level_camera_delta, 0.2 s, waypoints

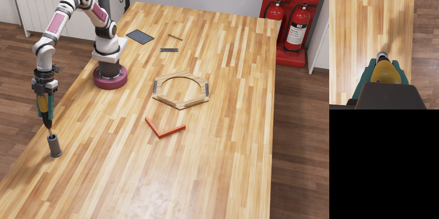R -414 897 971, -10 96 -27, -95 -1 31, 31. Camera 1107, 1 66 75, 100 -2 0

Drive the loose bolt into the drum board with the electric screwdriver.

R501475499500500500470
